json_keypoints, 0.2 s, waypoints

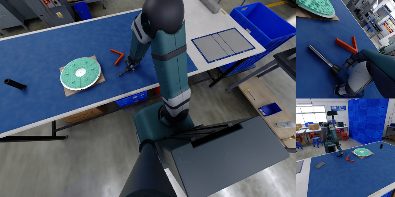R 534 116 25, 2 -6 -100, 96 29 0, 59, tips 15 9 124, 21 84 125, 4 84 125. Base. Camera -7 155 676, 34 -12 -93, -33 -95 0
{"arm": {"points": [531.7, 122.8, 144.3, 495.9, 104.1, 24.6, 571.7, 127.3, 24.5], "thumb": [15.5, 9.5, 124.1], "index": [21.3, 83.8, 125.0], "middle": [4.1, 83.7, 125.0]}, "base": [0.0, 0.0, 0.000]}

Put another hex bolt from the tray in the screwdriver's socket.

{"arm": {"points": [530.9, 123.5, 162.2, 494.6, 104.4, 42.5, 571.2, 127.8, 42.4], "thumb": [15.6, 9.0, 124.0], "index": [21.3, 84.2, 125.0], "middle": [4.1, 84.0, 125.0]}}
